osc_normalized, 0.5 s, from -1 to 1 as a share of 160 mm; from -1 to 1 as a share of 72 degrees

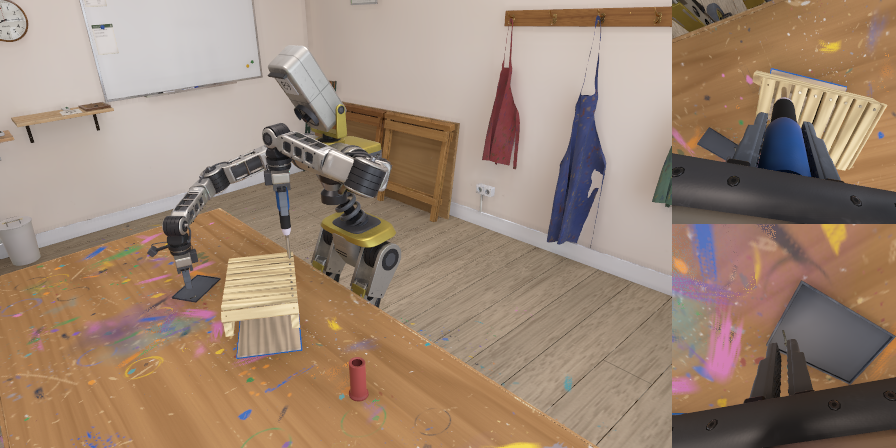R 550 -132 59, 0 0 -100, -30 -95 0, 9. L 328 145 336, 1 0 -100, 53 85 1, 36. Base. Camera 992 1244 868, -55 -72 -42, -77 63 -6

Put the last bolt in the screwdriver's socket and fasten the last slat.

[-0.010, 0.005, -0.030, -0.032, -0.092, 0.004, 0.83, 0.000, 0.000, -0.006, 0.000, 0.000, 0.000, 0.52, 0.000, 0.000, 0.000]
